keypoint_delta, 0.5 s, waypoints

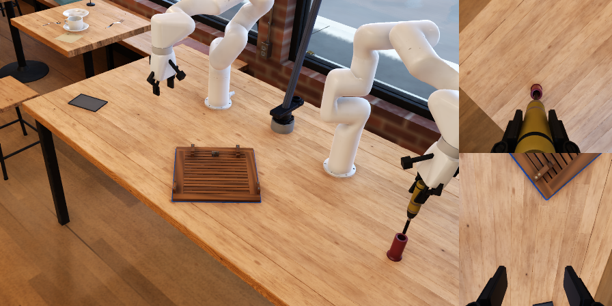R -205 906 1611, 0 100 0, -61 0 -79, 70. L 592 860 1002, -25 97 -2, -5 1 100, 33. Camera 1137, 3 60 80, 100 -6 0

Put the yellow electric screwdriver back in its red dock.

R500500500 L503537501499499469496500534
